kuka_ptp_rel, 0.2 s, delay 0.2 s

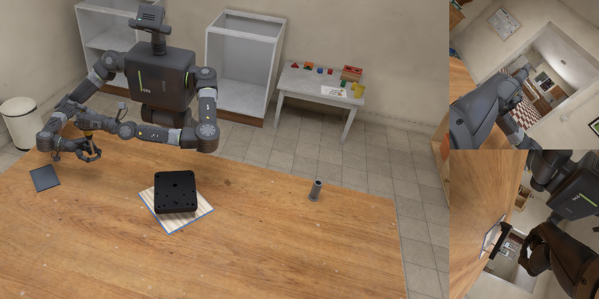R joints 33 41 -30 90 128 -84 -165, 430 -116 140, 38 90 -20, -92 39 0, 0, tips 18 40 106, 19 52 108, 6 45 63, -10 43 56, -22 42 51. L joints 80 23 -85 103 47 9 117, 397 -176 371, -51 -86 10, -86 49 -17, 0, tips 65 -95 79, 21 -34 65, 6 -30 59, -11 -27 54, -29 -43 71. Torso joints 265. Base. Camera 1317 625 1126, -75 -17 -65, -27 96 7

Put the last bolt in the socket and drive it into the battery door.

R: PTP_REL {A1 -0.01, A2 0.01, A3 0.00, A4 0.05, A5 -0.01, A6 0.03, A7 0.02}
L: PTP_REL {A1 -0.14, A2 0.05, A3 0.18, A4 0.23, A5 -0.01, A6 -0.21, A7 -0.10}
L: GRIP(0.5)
